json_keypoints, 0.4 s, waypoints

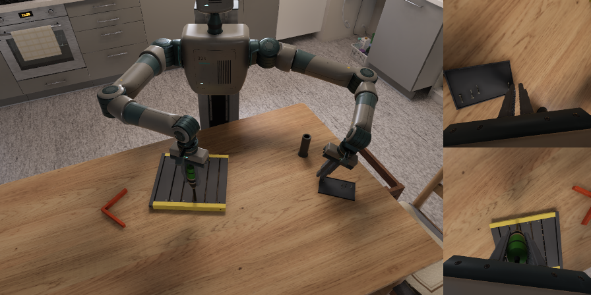R 664 -60 165, 0 0 -100, -34 -94 0, 37. L 513 468 32, -10 -33 -94, -25 -90 35, 10. Base. Camera 1431 92 1114, -70 -4 -71, -4 100 -2
{"right": {"points": [664.3, -60.8, 285.3, 673.6, -33.9, 165.3, 654.3, -87.1, 165.3]}, "left": {"points": [524.9, 507.3, 145.0, 509.4, 454.0, 37.6, 517.0, 481.2, 27.2]}, "base": [0.0, 0.0, 0.000]}

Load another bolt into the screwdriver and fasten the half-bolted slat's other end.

{"right": {"points": [664.3, -60.9, 281.4, 671.8, -38.7, 161.4, 655.9, -82.5, 161.4]}, "left": {"points": [525.3, 507.4, 145.0, 509.8, 454.0, 37.6, 517.3, 481.2, 27.2]}}
